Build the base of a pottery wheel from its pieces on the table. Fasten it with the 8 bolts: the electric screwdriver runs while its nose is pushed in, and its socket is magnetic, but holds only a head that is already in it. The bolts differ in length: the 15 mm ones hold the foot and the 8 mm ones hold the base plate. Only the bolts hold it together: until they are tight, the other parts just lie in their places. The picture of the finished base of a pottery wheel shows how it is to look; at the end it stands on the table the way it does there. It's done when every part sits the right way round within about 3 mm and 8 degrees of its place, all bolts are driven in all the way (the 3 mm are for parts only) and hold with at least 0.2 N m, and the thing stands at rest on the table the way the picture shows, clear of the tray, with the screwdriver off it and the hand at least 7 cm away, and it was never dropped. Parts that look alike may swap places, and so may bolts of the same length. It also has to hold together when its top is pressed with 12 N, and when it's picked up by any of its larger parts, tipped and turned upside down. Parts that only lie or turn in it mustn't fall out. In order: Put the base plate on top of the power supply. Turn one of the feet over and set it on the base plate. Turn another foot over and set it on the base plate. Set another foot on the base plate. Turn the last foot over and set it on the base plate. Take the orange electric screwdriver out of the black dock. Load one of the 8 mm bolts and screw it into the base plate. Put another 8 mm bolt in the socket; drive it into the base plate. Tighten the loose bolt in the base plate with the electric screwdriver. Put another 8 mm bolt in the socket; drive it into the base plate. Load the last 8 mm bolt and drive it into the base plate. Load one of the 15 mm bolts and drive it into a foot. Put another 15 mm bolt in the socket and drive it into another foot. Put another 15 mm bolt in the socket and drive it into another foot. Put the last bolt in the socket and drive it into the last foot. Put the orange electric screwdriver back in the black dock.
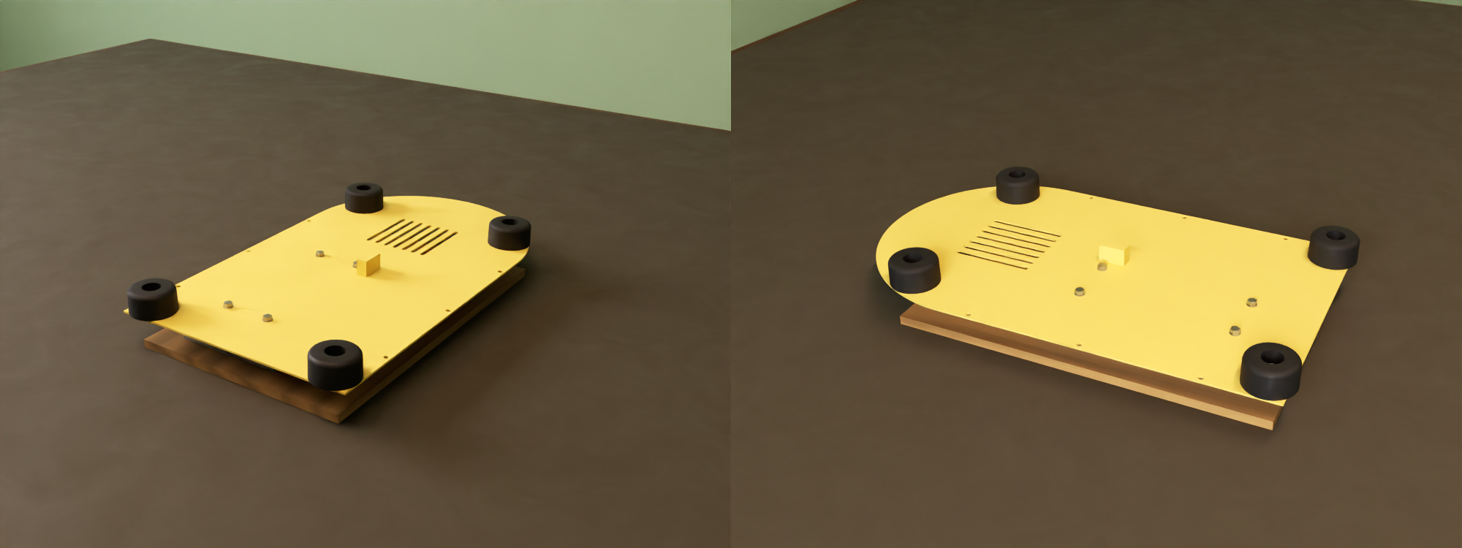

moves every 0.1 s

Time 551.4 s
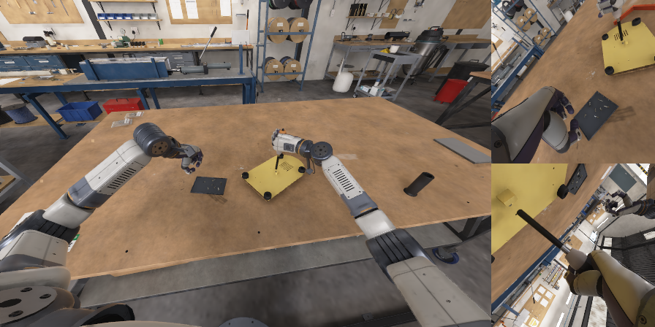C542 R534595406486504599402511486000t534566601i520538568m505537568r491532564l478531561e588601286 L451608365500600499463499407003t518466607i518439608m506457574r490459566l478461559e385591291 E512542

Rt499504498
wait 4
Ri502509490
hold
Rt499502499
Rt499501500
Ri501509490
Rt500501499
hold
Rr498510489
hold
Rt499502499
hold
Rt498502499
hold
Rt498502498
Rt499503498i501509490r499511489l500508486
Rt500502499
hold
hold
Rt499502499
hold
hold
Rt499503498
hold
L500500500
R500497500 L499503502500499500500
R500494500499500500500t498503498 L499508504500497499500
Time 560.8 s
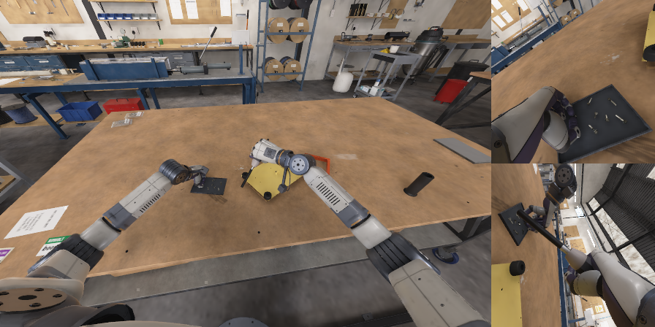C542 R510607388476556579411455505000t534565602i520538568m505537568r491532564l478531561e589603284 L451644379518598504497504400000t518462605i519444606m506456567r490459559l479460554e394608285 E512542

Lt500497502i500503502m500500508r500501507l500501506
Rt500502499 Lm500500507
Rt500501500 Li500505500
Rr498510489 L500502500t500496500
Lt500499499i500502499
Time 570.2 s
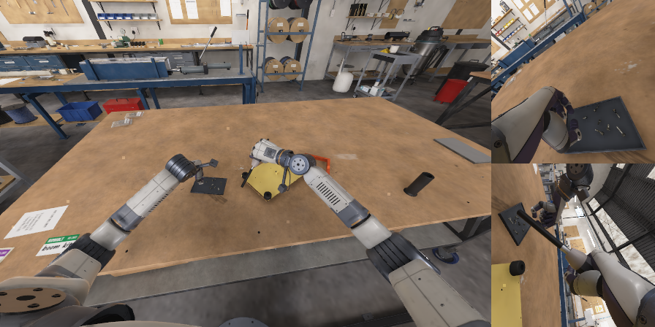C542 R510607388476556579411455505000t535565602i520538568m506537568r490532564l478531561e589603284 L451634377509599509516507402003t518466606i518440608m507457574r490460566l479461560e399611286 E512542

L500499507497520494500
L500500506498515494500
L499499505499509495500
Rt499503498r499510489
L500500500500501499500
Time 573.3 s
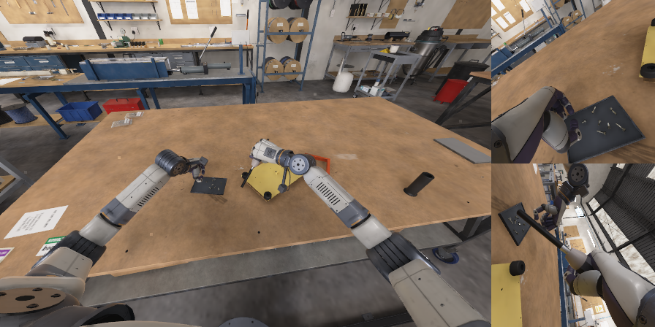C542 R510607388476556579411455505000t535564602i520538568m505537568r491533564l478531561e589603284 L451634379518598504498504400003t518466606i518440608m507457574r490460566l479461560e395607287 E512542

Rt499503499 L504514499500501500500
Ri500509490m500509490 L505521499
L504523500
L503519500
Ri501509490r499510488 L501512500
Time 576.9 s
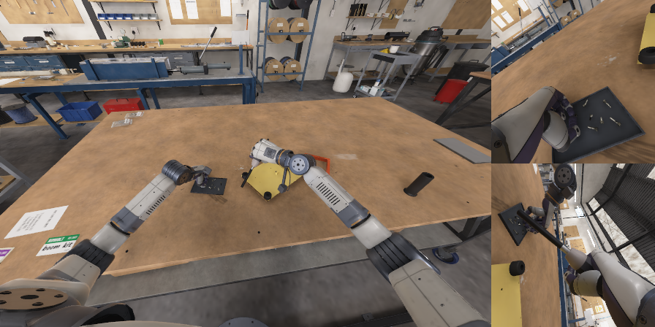C542 R510607388476556579411455505000t535565601i520538568m506537568r491533564l478531561e589603284 L453645379518598504498504400000t518460604i519446606m507456566r490458559l479459553e399614283 E512542

L500497498500496500500t500498500i500502499l500499498
Ri501509490 L500495497500489500500i501503499m500499498r500499498
L499495494500481500500t500497499
L499495492500475500500l500500499
L498497491500471500500i500503499m500500499
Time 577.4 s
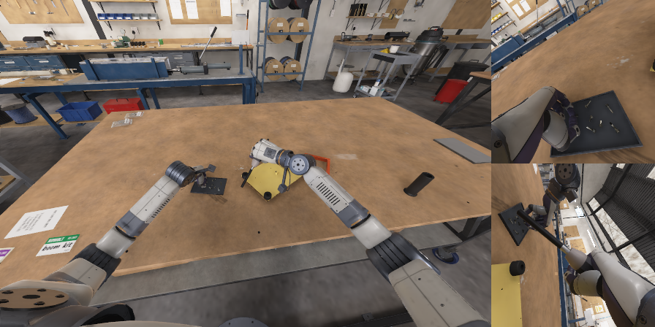C542 R510607388476556579411455505000t535565602i520538568m506537568r491533564l478531561e589603284 L453643377517598508520504402000t518460605i520446607m507455563r490457557l478458551e404617282 E512542

Rm499509490 L498498491500470500500
L498499491500469501500
Rt498503498 L499499491500469501500t501496498i501504498r499500499
Ri502509490 L499499491500470501500
L499500491500470500500e528507507
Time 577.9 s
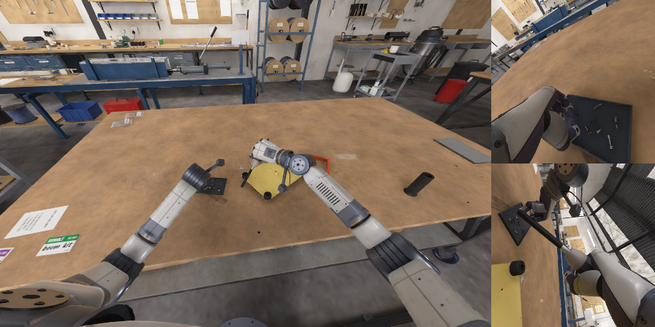C542 R510607388476556579411456505000t534565602i520538568m505537568r491533564l478531561e589603284 L452642373510598515566504425000t518460605i519447607m507455563r490457556l478458551e417624282 E512542

Rm500509490r498510488 L499502492499473500500
Rt500502499 L499504494499479500500
Rt500501499 L500505496499487501500
L500505499500494501500
L500504500
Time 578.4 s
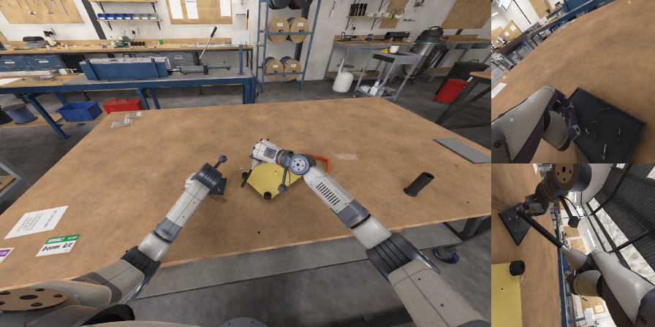C542 R510607388476556579411455505000t535564602i520538568m505537568r490532564l478531561e589603284 L451644370505598517585504448000t518460605i519447607m507455563r489457556l478458551e426626284 E512542

hold
hold
Ri501509490r499510489
hold
Lt500497499i500503499
Rt499502499 Lt500499499i500501499
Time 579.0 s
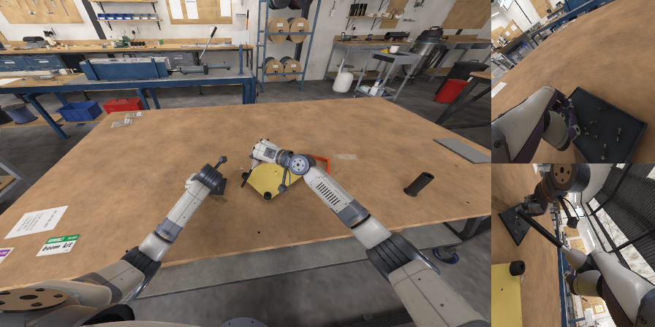C542 R510607388476556579411455505000t535564602i520538568m505537568r491532564l478531561e589603284 L451645371505598517586505449000t518460605i519447607m507455563r489457556l478458551e426626284 E512542

Lt500501500i500499500
Lt500503500i500497500
Rt499503499 Lt500505501i500496500
hold
Lt500503500i500498500
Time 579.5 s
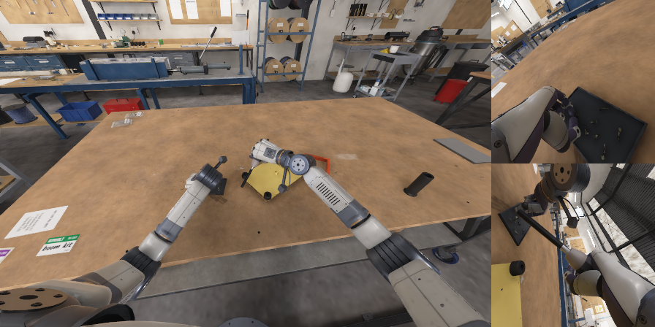C542 R510607388476556579411455505000t535565603i520538568m505537568r491532564l478531561e589603284 L451645371505598517586505449000t518463605i519443607m507455563r489457556l478458551e426626284 E512542

Lt500502500
Rm500509489 L500500500t500503501i500499500
Rt498503498 L500497499t500503501
L499493499
Rt499503498 L498485497t500501500i500499500m500501502r500501501l500501501
Rt500501499 L497478496i499498500m500501505r500501502
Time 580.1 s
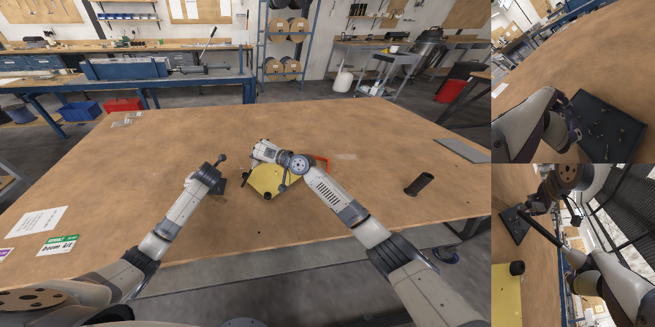C542 R510607388476556579411455505000t534565603i520538568m505537568r491532564l478531561e589603284 L451641370505598517586505449003t518466606i519441607m507456564r490458556l478459551e426626284 E512542

Rr499511489 L497477495t500500501m500502507r500502506l501502505
L497480496m500501507r500501504l501501504
Rm500509490 L498488497m499500506l501502504
Ri500509490 Lr501502503l501501503
Lm500500502r501502503
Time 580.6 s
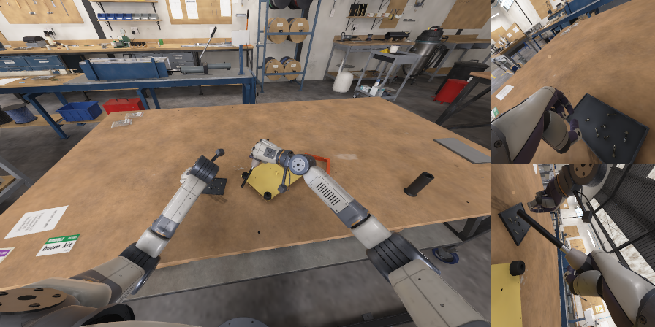C542 R510607388476556579411455505000t535564603i520538568m506537568r491533564l478531561e589603284 L450634368505598517586505449003t518466607i518439607m506457573r490460562l479462557e425625286 E512542

Rt499502499 Lm500500502r500501503
Rt499502498i501509490 Ll500500502
Rt499503498l499510485 Lr500499501
Lr500499501
Lr500499501
hold
Lr500500501
hold
hold
Rt499503498
hold
Rr499510488
Ri502509490
hold
hold
Rt499502499
Rt499501500
Ri501509490
Rt500501500
hold
hold
Rt499502499
Rt499502498
hold
hold
Rt498502498
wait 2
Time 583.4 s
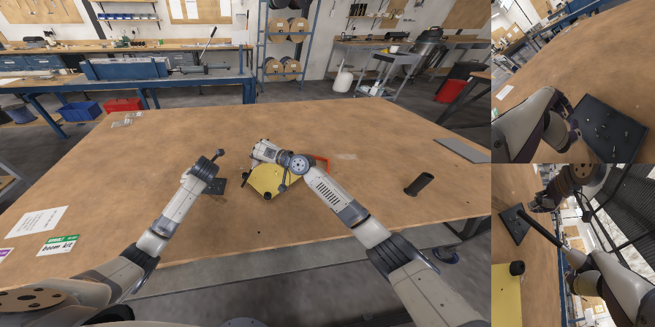C542 R510607388476556579411455505000t534565601i520538568m506537568r491532564l478531561e589603284 L450634368505598517586505449003t518466607i518439607m506457574r490460566l479462559e425625286 E512542

Rt499503499 L500499500500503500500
Rr499511489 L500499500500507500500
L500500500500513500500
Rt499501499 L500500501501518501500e478497493
Rt500501500 L501500501501523501500
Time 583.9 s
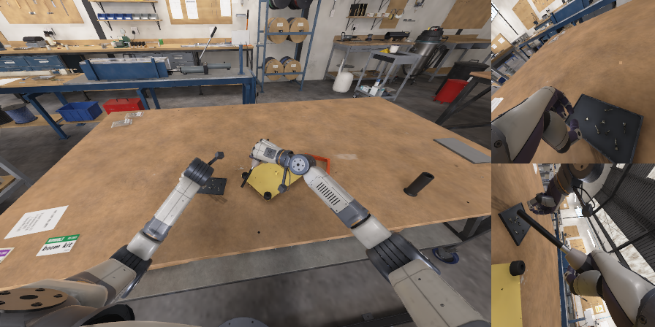C542 R510607388476556579411455505000t534564602i520538568m506537568r491533564l478531561e589603284 L450634369507598516574506433003t518466607i518439607m506457574r490460566l479462559e420624284 E512542

L501499501501527501500
L501500501501529501500
Rt499502499 L501499502501530501500
Rt499502498i500509490m499509491 L500500502501530501500
L500499502501529501500
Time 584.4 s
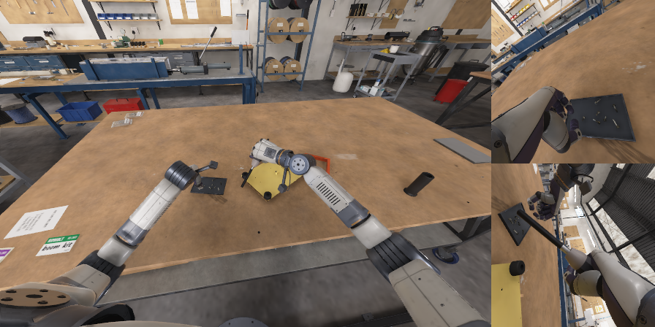C542 R510607388476556579411455505000t535564602i520538568m505537568r491533564l478531561e589603284 L450634369512599512532508406003t518466607i518439607m506457574r490460566l479462559e405620279 E512542

Rt499503498 L501499501501529500500e469481494
Ri501509490 L501499502501529500500
L500500502501529501500
Rm500509490 L500500502501529501500
L501500502501530501500
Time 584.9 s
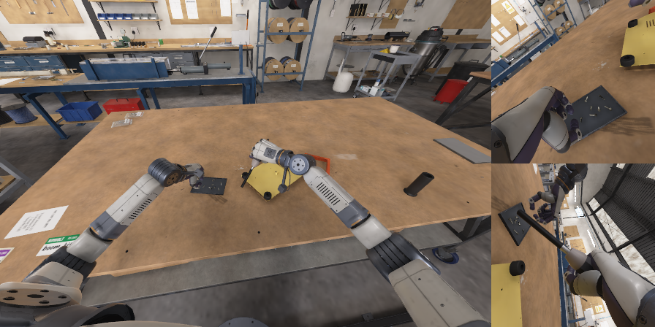C542 R510607388476556579411455505000t535565602i520538568m505537568r491533564l478531561e589603284 L451634370515599506482509402003t518466607i518439607m506457574r490460566l479462559e392610278 E512542

Rt499503498 L501500502501530500500
L501500503501529500500
Rl500510485 L500499503501529501500
L500499503501529501500
L501500502501530501500
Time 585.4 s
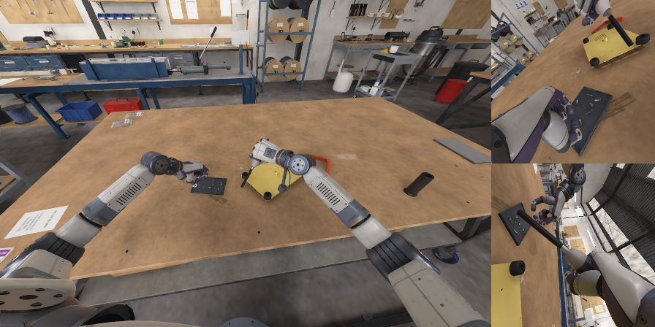C542 R510607388476556579411456505000t535565602i520538568m505537568r491533564l479531561e589603284 L452634371516599500437510423003t518466607i518439607m506457574r490460566l479462559e387602283 E512542

Rm500509490 L501500502501529501500
Rt499503498i502509490 L502500502501529501500
L502499502501529501500
Rr498510488l499510485 L502499502500530501500
Rt499502499 L502499502501530501500
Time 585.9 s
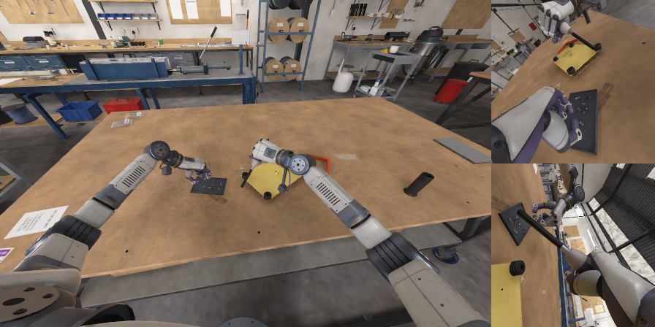C542 R510607388476556579411456505000t535565602i520538568m505537568r491532564l478531561e589603284 L452633372513599494407510464003t518466607i518439607m506457574r490460566l479462559e392600293 E512542

Rt500501500 L502500502501530501500
L502500502501529502500
Ri501509490 L502500502501529502500
Rt499501499 L502500502501530502500
L502499502500529501500
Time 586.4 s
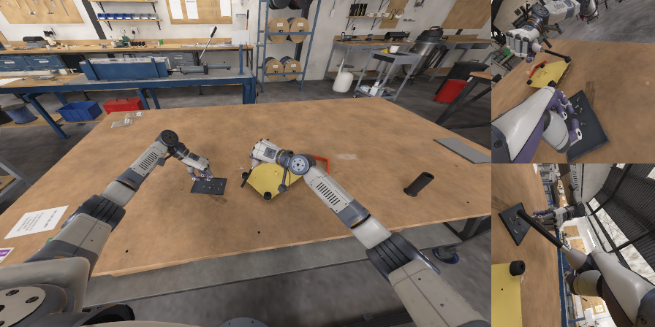C542 R510607388476556579411456505000t535564603i520538568m505537568r490532564l478531561e589603284 L453633373507599491401508514003t518466607i518439607m506457574r490460566l479462559e403596306 E512542

L502499502500529501500
Rt499502499r499510489 L502499501501528502500
Rl500509486 L502500501501526502500
Rt499502498 L501499501501521501500
Rt499503498 L501499501500515501500
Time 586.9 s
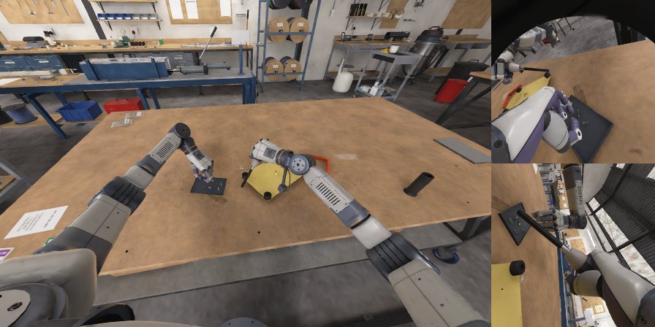C542 R510607388476556579411455505000t535564602i520538568m505537568r491532564l478531561e589603284 L454633373502600491416507554003t518466607i518439607m506457574r490460566l479462559e415590316 E512542

L500500501500510501500
hold
hold
Rt498503499
hold
hold
Rt500502499m500509489
Rt500501499i501509490
hold
Rr499511489
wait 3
Rt499502498m500509490
hold
Rt499503498
hold
hold
L500501499
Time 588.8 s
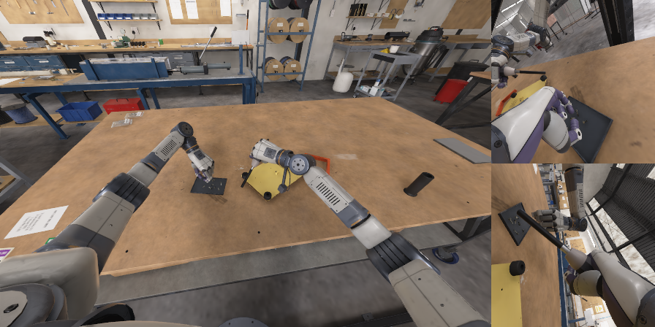C542 R510607388476556579411455505000t535565602i520538568m506537568r491533564l478531561e589603284 L454633374501600490420506559003t518466607i518439607m506457574r490460566l479462559e418588318 E512542

L498508497
L495516496
L495523496501501500500
L496523497
Rt498503499 L498517498
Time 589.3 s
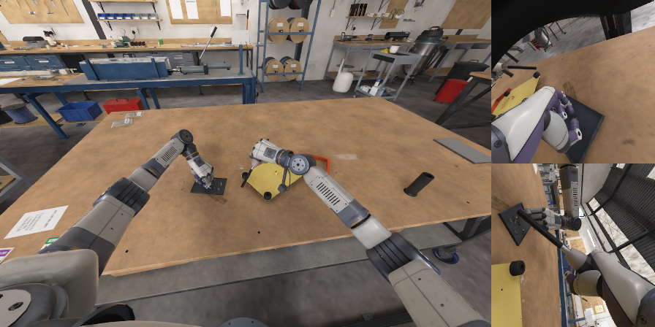C542 R510607388476556579411455505000t535565602i520538568m506537568r491533564l478531561e589603284 L452642372500600491420506560003t518466607i518439607m506457574r490460566l479462559e417591316 E512542

Rl499509485 L500510499
hold
Rt499502499 L500501500
Rt500501499
Rr499510488
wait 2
L500501500
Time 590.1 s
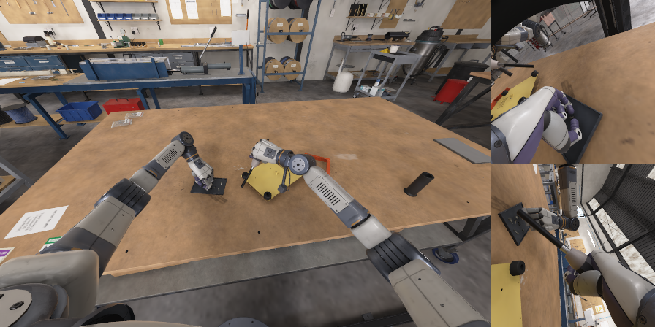C542 R510607388476556579411455505000t535564602i520538568m506537568r491532564l478531561e589603284 L452644372500600491420506560003t518466607i518439607m506457574r490460566l479462559e418592316 E512542

hold
Rt499502499l500509485 L500502500
L500502499t500499499i500501500
Rt499503498 L500502499t500497499i500503499m500500498r500499498l500499498
Lm500500497r500500497
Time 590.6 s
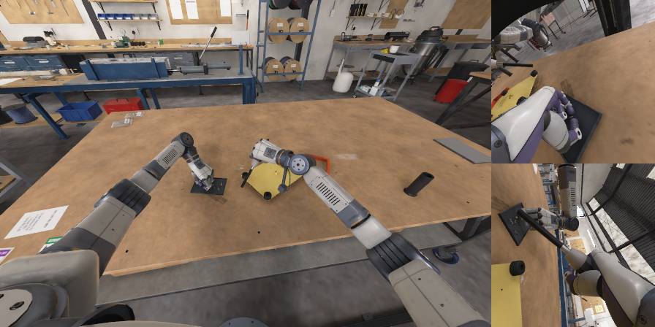C542 R510607388476556579411455505000t535564602i520538568m506537568r491532563l478531561e589603284 L452644372500600491420505560002t518465606i518440607m506457574r490460566l479461559e418592316 E512542

Rm499509490 L500502500m500500497r500500497l501500497
Lt500499500m500500497r500500497l500500498
Rt499503498 Lt500499500i500501500m500500497r500500497l500500498
Lm500500497l500499498
Lt500499500i500501500m500500497r500499498
Li500501500m500499498l500499499
Li500501500l500499499
Rt499504498 Li500501500r500499499
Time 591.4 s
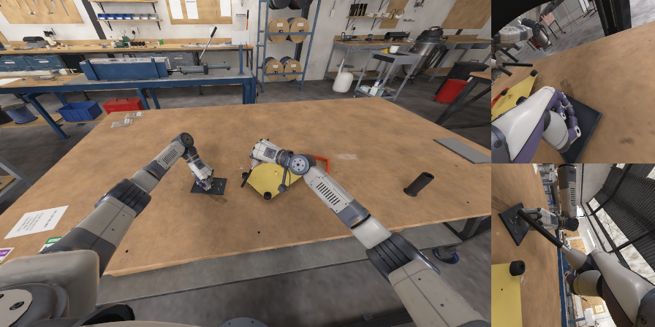C542 R510607388476556579411455505000t535565602i520538568m505537568r491532563l478531561e589603284 L452645372500600491420505560000t518462604i519444607m506456567r490459560l479460554e418592316 E512542

Rm500509490r499511489 L500501500t500499501
L500502500i500501500
Rt499503498
Rt499501499 Li500501500
L500501500t500499500i500501500
hold
Li500501500
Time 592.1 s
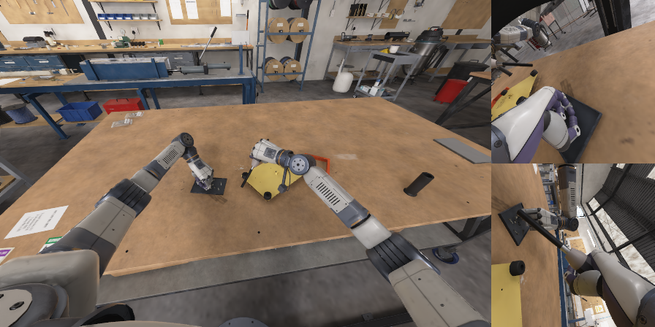C542 R510607388476556579411455505000t535564602i520538568m505537568r491533564l478531561e589603284 L452645372500600491420506560000t518460604i519445606m506456567r490458559l479459554e418592316 E512542

hold
Li500501500
hold
Rm500509491
Rt499502499
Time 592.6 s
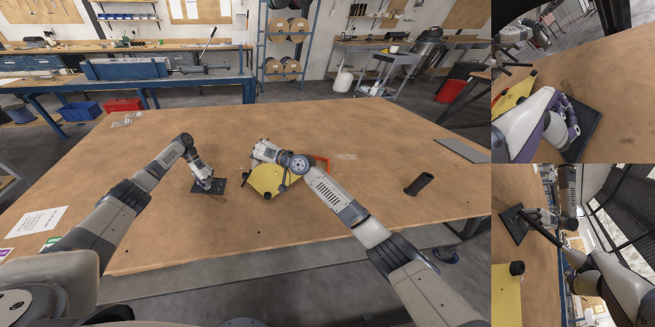C542 R510607388476556579411455505000t535564602i520538568m505537568r491533564l478531561e589603284 L452645372500600491420506560000t518460604i519445606m506456567r490458559l479459554e418592316 E512542

Lt500499500i500501500
Rt499503499 L500500500t500498500i500502500m500500498r500500499l500500499
L499498500r499499498l500500498
Rt499503498 L500494500m500499497l500499498
Rm500509490 L500489501t500497499i501503499r500499498
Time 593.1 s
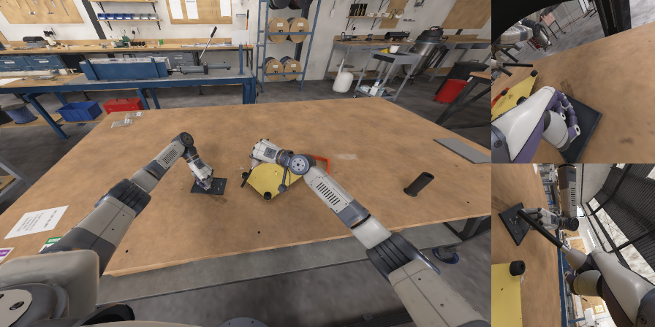C542 R510607388476556579411455505000t535565603i520538568m505537568r491533564l478531561e589603284 L452644372500600491420506560000t518459605i519446607m506456565r490457558l478459552e418592316 E512542

L502483502
Rt499503498 L502479504m500500499l500500499
L503480504i500504498r500500499
L503484504t500496498
L503490503
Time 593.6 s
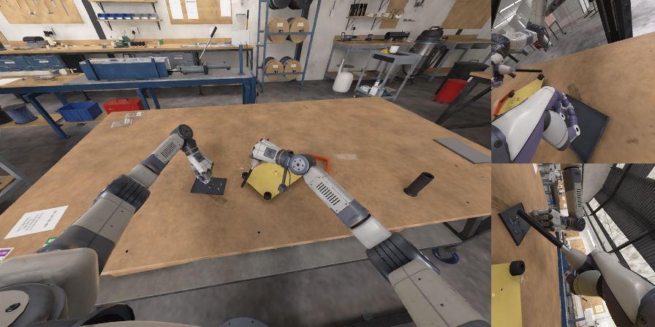C542 R510607388476556579411455505000t535565602i520538568m506537568r491533564l478531561e589603284 L453635374500600492420505560000t518459605i519446607m506455563r490457556l478458551e418589318 E512542

hold
hold
Rt499504498
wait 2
Rt499502498
Rt500501499
Rt500500499
Rr498510488
Rt499501499
Rt499502499
R499500499 L501500498
R496503495 L503500494502500498500
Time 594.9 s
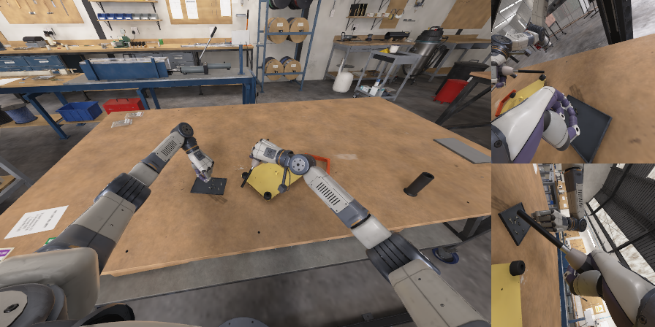C542 R510607388476556579411455505000t535564602i520538568m506537568r490532564l478531561e589603284 L453634374500600491420506560000t518459605i519446607m506455563r490457556l478458551e418589318 E512542

R493507491t499502499 L506501487504500497500
R490510488l500509486 L511501477507501494500
R488511486t499503499l501509486 L517502468510502492500
R487512485 L522503460512502490500
R486513484 L525504455513502488500
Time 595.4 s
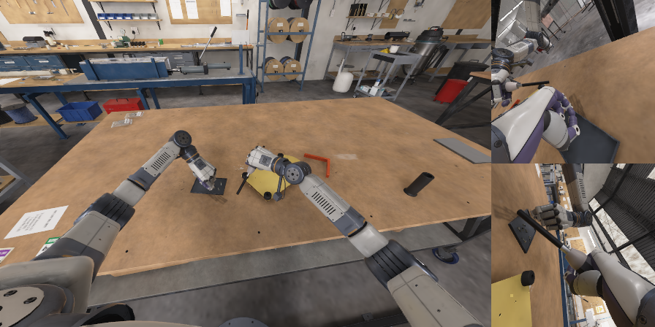C542 R505612382476556580411455505000t535565602i520538568m506537568r490532564l479531561e588607280 L460635362510599505422505562000t518459605i519446607m506455563r490457556l478458551e406599306 E512542

R486514483 L526503452514503487500t501496498
R485515481t498503498r499510489 L526503452514503487500
R486514482l500508486 L525504455513503488500
R487513484 L523507459512502489500e480511463
R488512486t499502499 L519511466511502490500
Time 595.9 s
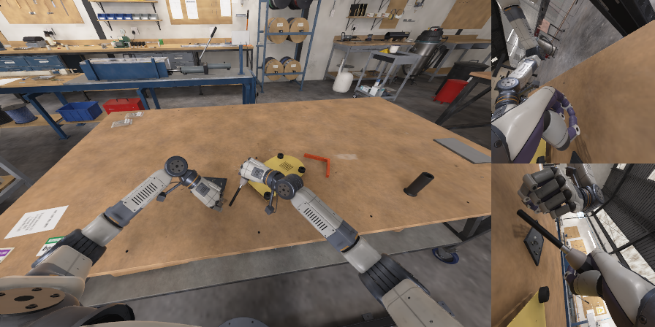C542 R498619374476556580411455505000t534565602i520538568m506537568r491532564l479531561e584614275 L474637341530592527426505567000t518459605i519446607m506455563r490457556l478458551e394607285 E512542

R489510487t500501499 L513514475508502492500
R490509488 L508516485505501495500
R492507491m499509489 L504514493
R494506493i501509489l500508486 L502510497
R496504495 L500506499
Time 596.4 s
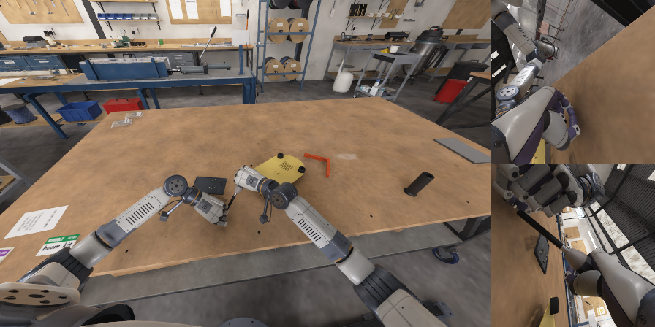C542 R494623369476556580411455505000t535564602i520538568m505537568r491532564l478531561e581619271 L478643333537587533427505568000t518459605i519446607m506455563r490457556l478458551e391610277 E512542

R498503497
R498501498t499502499
R499501499m500509490
Rt499503498r499511489
hold
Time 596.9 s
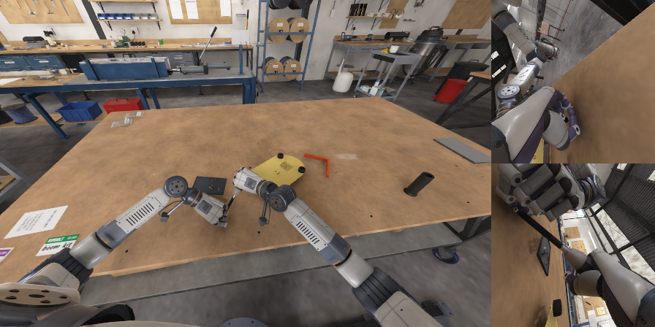C542 R493625368476556579411455505000t535565602i520538567m505537568r491533564l478531561e580620270 L478644333537587533427505568000t518459605i519446607m506455563r490457556l478458551e391610277 E512542

hold
hold
Rt499503498
Ri501509490
hold
hold
Rt499504498
Rm500509490 Li501503499
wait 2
R499500500
Li500503498
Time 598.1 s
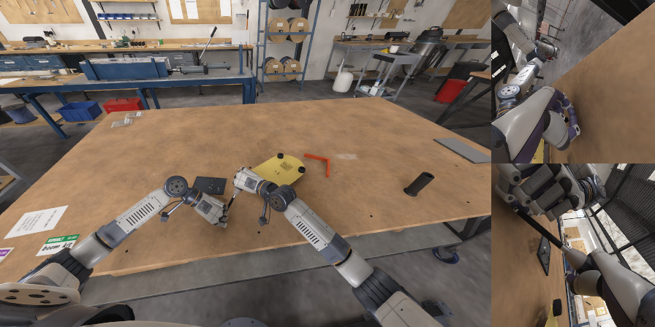C542 R493625368476556580411455505000t535565602i520538568m505537568r491533564l478531561e580620270 L478644333537587533427505568000t518459605i520446607m506455563r490457556l478458551e391610277 E512542

R498501499
hold
R498502498l499508486
R498503497
R497505496t498504497
